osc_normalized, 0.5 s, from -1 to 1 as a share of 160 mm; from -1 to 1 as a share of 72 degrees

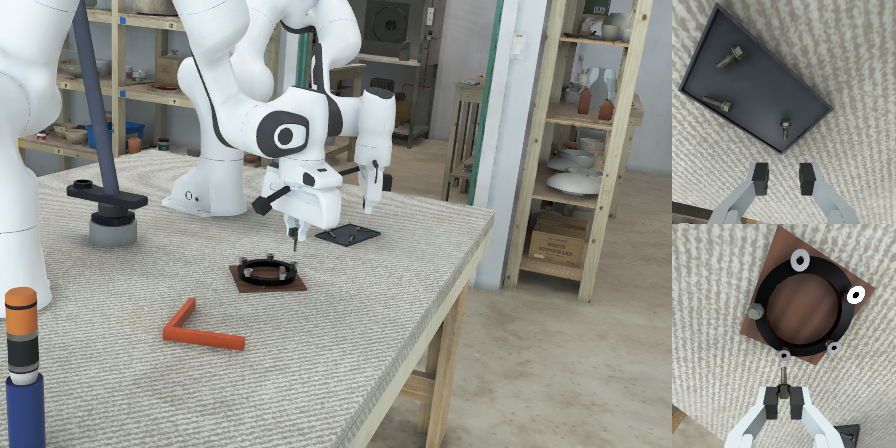R 430 16 99, 0 0 -100, -90 43 0, 10. L 454 395 71, 0 -1 -100, -42 91 -1, 26. Camera 952 -1217 528, -32 90 -29, 93 36 9

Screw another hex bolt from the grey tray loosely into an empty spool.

[-0.005, 0.002, -0.077, 0.001, 0.000, 0.007, 0.86, -0.002, 0.007, -0.088, 0.004, 0.000, -0.006, 0.45]
